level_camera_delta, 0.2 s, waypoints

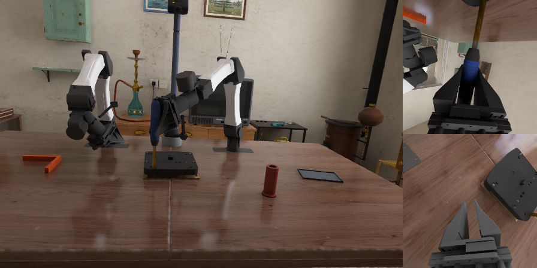R -297 302 1066, 54 75 37, 82 -37 -44, 18. L -139 222 906, -67 40 -62, 68 0 -73, 30. Camera 386, 2 23 97, 100 -7 0

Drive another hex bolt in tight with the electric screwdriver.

L500500500500490500490
